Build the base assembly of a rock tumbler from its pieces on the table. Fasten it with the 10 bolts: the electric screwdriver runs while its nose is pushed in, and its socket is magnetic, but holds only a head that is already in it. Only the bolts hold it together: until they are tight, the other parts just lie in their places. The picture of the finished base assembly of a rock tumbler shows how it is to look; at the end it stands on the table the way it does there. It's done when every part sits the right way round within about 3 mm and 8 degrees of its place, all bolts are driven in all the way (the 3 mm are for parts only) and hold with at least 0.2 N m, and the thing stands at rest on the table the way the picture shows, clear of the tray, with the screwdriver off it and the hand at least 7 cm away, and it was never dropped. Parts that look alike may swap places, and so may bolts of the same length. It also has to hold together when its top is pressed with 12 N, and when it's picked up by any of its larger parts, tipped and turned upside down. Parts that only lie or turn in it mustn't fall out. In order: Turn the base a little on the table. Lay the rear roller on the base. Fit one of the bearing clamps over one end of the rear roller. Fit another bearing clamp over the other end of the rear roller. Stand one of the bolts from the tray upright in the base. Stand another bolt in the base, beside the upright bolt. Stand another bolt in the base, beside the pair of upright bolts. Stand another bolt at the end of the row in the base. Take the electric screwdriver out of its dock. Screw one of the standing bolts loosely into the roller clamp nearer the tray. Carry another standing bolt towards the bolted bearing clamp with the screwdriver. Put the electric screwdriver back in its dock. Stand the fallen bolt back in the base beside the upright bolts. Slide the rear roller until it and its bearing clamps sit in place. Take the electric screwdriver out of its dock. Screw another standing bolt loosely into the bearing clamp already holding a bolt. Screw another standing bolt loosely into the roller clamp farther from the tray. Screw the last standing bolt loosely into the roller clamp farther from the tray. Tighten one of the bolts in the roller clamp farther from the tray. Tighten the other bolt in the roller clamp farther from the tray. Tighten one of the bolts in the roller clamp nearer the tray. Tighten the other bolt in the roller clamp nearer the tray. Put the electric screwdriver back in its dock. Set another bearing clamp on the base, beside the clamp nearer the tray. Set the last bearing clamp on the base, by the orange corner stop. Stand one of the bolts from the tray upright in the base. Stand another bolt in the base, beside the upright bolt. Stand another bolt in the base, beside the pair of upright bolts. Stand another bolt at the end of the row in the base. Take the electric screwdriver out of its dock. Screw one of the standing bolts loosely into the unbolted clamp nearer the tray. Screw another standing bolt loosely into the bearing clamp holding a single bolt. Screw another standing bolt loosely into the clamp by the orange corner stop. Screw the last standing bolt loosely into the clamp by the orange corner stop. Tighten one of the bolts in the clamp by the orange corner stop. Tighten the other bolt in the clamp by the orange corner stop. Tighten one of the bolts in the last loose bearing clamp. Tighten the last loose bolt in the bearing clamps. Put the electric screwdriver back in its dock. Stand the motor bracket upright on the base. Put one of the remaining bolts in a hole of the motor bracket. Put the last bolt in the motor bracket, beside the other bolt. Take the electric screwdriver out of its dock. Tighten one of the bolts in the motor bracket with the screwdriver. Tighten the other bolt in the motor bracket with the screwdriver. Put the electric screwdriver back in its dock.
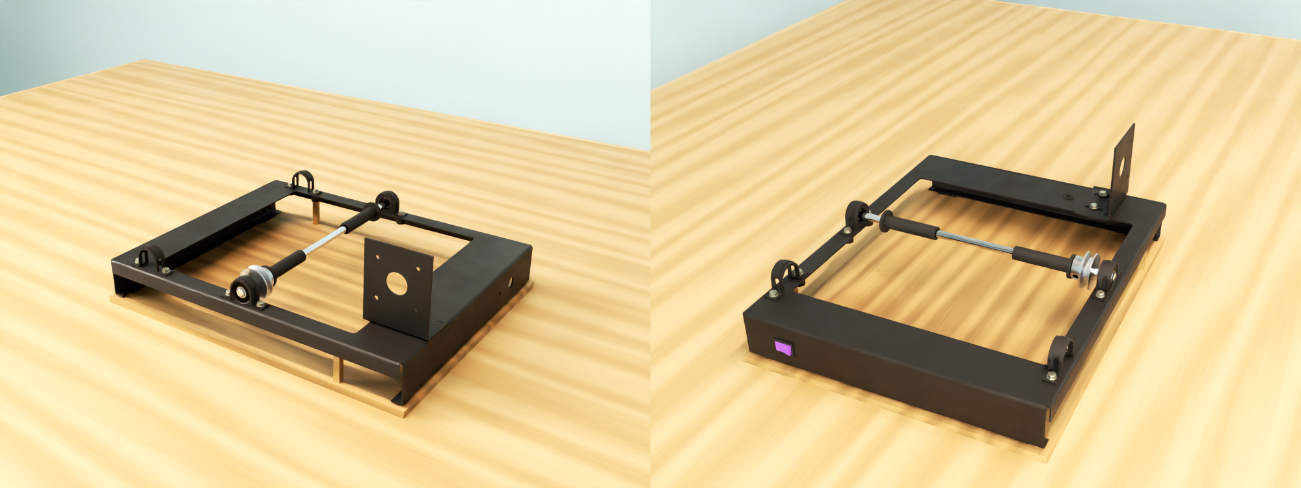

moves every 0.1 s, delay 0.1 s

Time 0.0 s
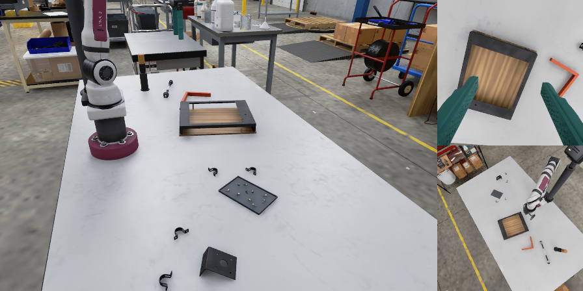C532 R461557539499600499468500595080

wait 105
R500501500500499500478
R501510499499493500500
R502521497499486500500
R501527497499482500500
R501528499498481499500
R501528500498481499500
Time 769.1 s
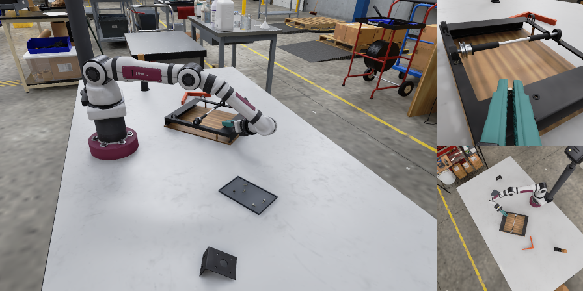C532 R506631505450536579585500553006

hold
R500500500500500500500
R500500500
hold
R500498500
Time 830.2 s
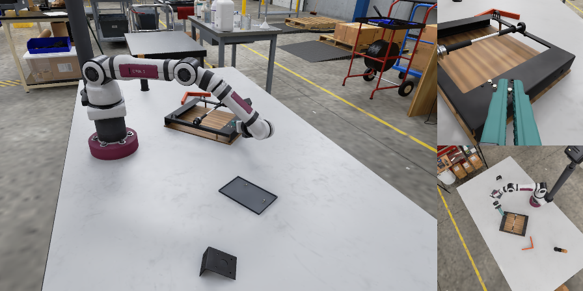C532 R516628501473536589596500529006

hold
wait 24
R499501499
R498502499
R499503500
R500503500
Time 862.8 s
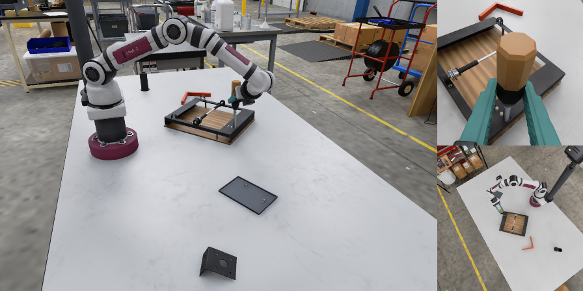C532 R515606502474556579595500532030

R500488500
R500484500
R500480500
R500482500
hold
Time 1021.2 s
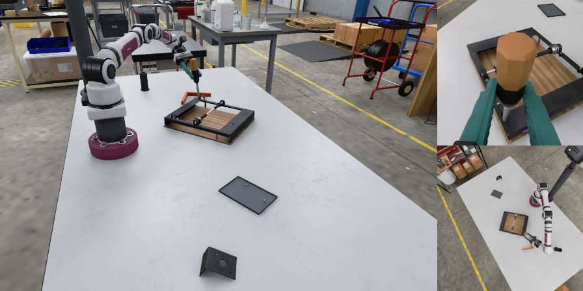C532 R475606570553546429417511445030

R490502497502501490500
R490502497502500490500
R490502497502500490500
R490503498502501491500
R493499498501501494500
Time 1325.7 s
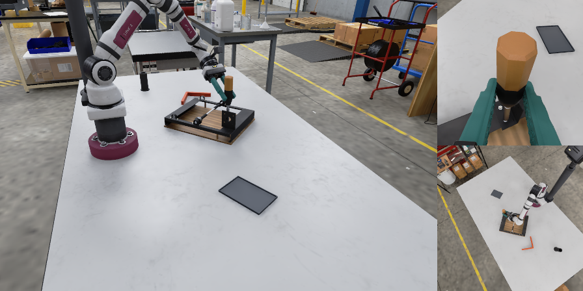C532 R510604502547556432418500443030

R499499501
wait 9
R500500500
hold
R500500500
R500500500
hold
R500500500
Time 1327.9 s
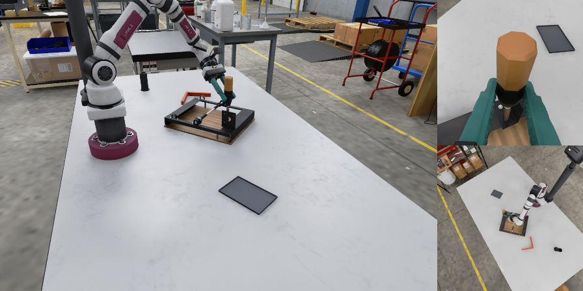C532 R510604502547556432418500443030

R499500500
hold
R500500499
hold
R500500499
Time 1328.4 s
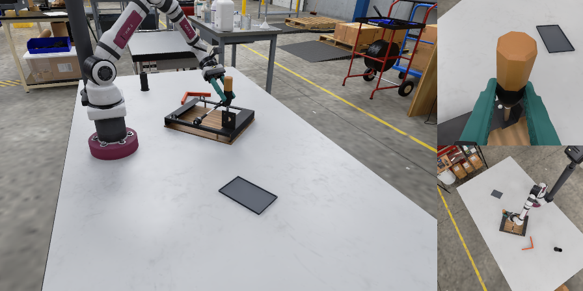C532 R510604502547556432418500443030

R501500499
R501500500
hold
R500499501
hold
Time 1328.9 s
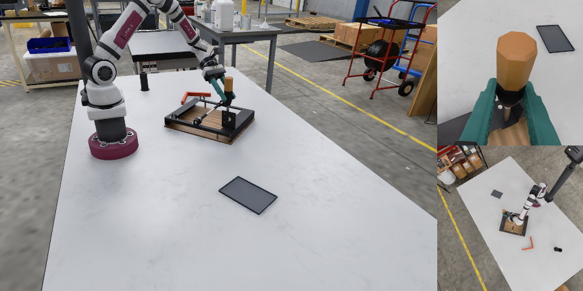C532 R510604502547556432418500443030

hold
R500500500
hold
hold
hold
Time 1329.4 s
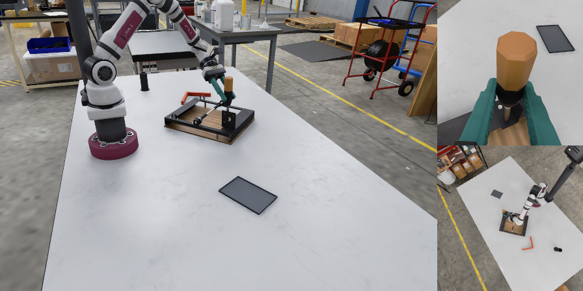C532 R510604502547556432418500443030

hold
hold
hold
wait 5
R499501500
R499502500
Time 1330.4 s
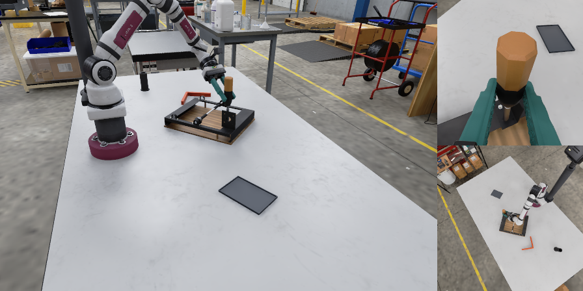C532 R510604502547556432418500443030

R500503500
R500504500
R500503500
hold
hold
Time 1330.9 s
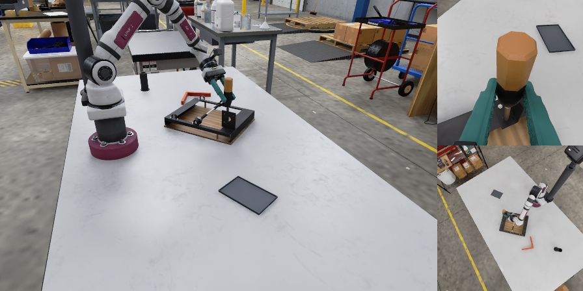C532 R510605502547555431418500443030

hold
R500503500
hold
hold
hold
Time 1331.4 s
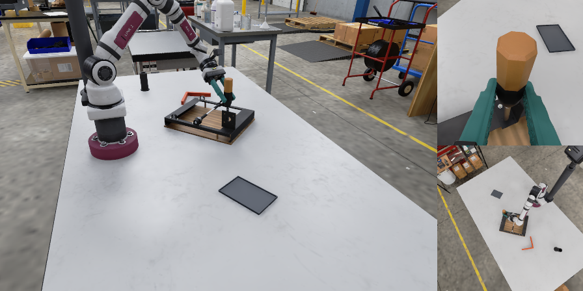C532 R510606502547555431418500443030

hold
hold
hold
hold
hold
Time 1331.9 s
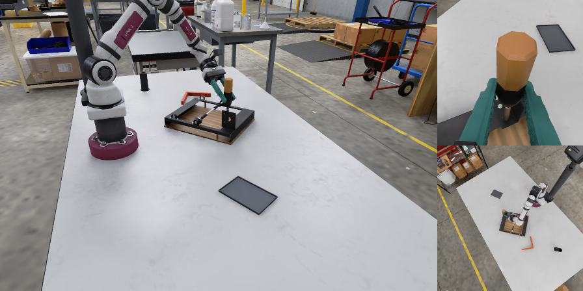C532 R510606502547555431418500443030

R500502500
R500503500
hold
hold
hold
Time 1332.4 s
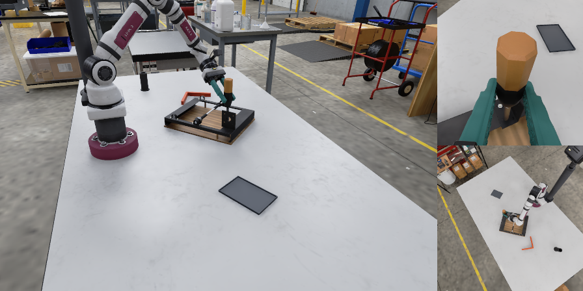C532 R510606502547555431418500443030

R500503500
hold
hold
hold
hold
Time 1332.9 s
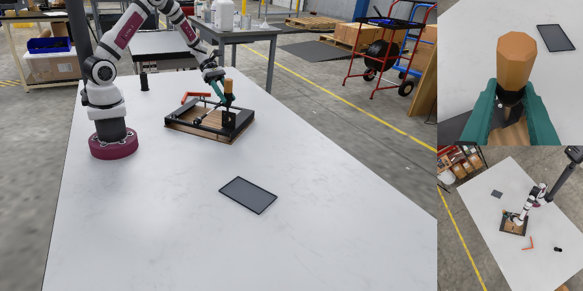C532 R510606502547555431418500443030

R499503500
hold
hold
hold
R500503500
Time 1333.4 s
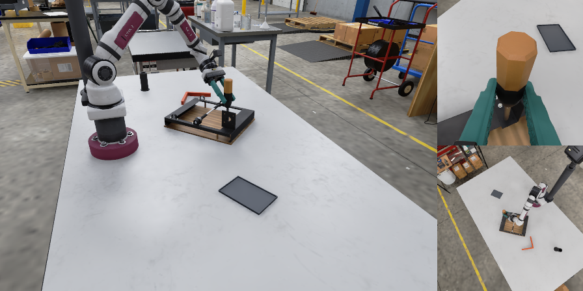C532 R510606502548555432418500443030

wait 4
R500503500
hold
hold
hold
R500503499
hold
hold
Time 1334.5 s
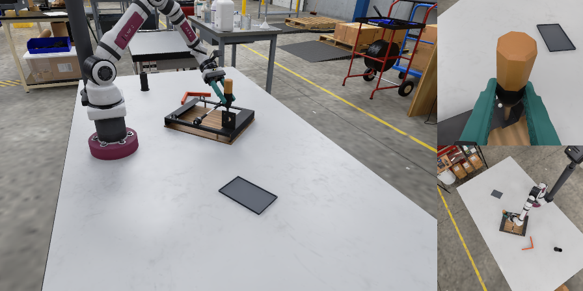C532 R510607502547555431418500443030

R500503500
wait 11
R500501500
R500494500
R500488500
R500490500
hold
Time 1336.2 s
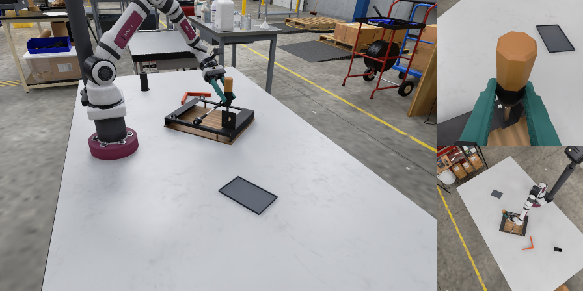C532 R510604502547556432418500443030

hold
R500499500
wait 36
R499499501
R491494512499495501500
R482489525498489502500
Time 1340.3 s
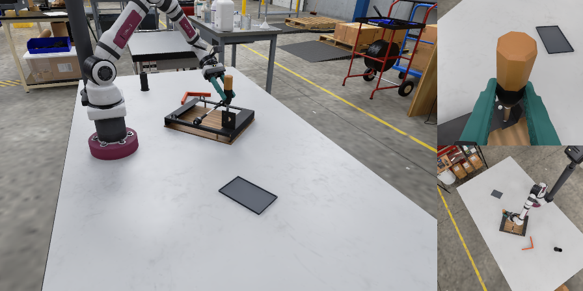C532 R510603502548556432418500443030

R475486532498486503500
R472484535498484504500
R470484536498483503500
R470485537498482503500
R469487538498481503500
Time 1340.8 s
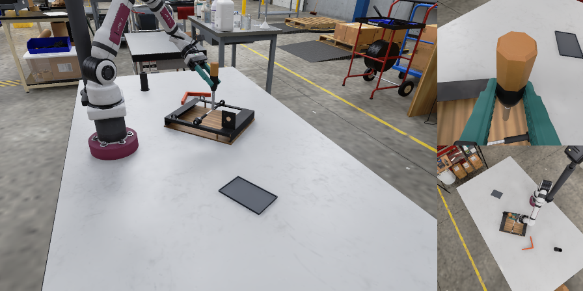C532 R495595520563556446438494422030

R469488540498481503500
R468488539498481502500
R467489538499481502500
R468489539499482502500
R468489542499482501500
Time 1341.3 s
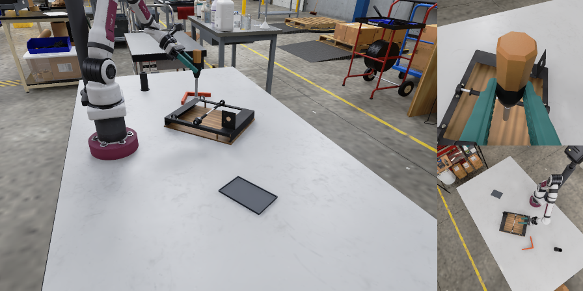C532 R478589540576557468469490406030

R467490543499482501500
R466491542499482501500
R465493541500483501500
R464494540501484501500
R465494542501485501500
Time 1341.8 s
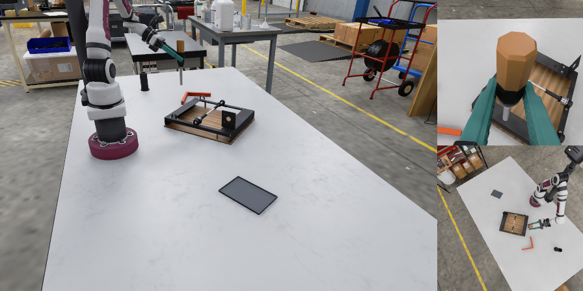C532 R460584562582557492499488401030

R465493544501486501500
R466493545501487501500
R467493544502487501500
R466494543502488501500
R464495541502488500500
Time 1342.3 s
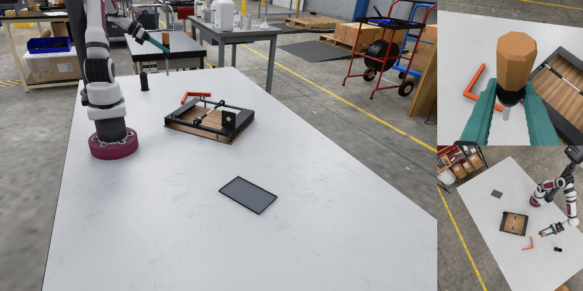C532 R444581582581558511520489403030

R464497541502488500500
R465499542502488501500
R465500543502489501500
R465500544503490500500
R465501543504491500500
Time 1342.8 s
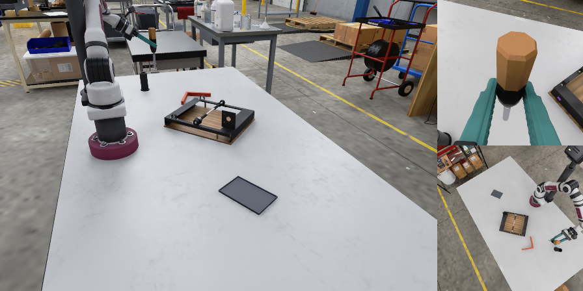C532 R423580606576558529541492409030

R465503542504491501500
R467505539504491501500
R470507535504492501500
R476508529504494501500
R482509522503495500500
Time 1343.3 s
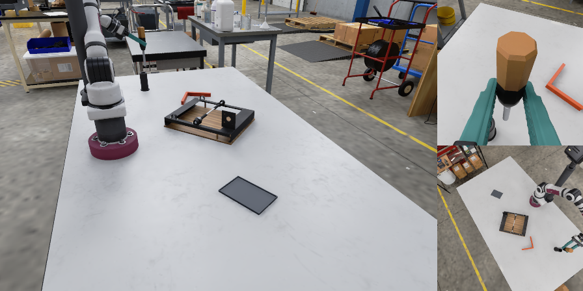C532 R408582625571557541552497414030

R489511514502497500500
R494512507502498500500
R497508503
hold
hold
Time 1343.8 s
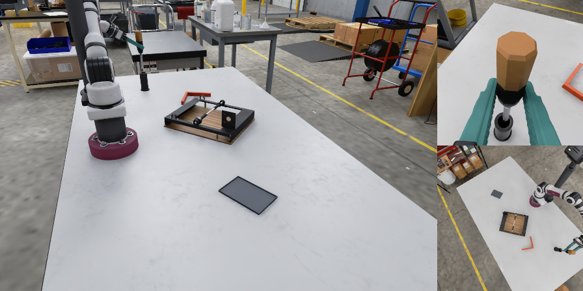C532 R403588631569556546556500417030

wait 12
R500503500
R500510501
R500514502
R500514501
R500516500
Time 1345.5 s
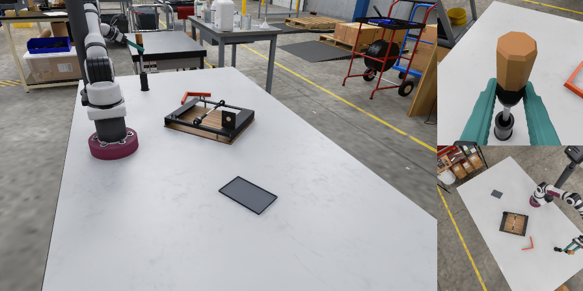C532 R402592632569556546556500417030

R500521500
R500526500
R500528499
R499527500
R499525500
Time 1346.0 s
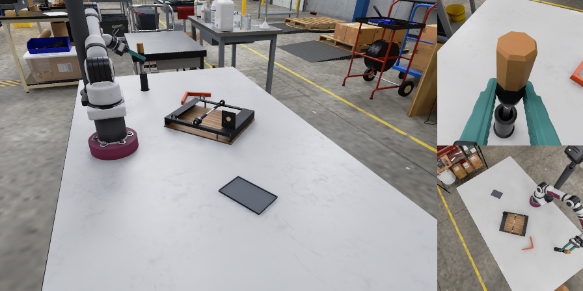C532 R403604632569556546556500417030

R500522500
R500518499
R500513499
R500509500
R500505500
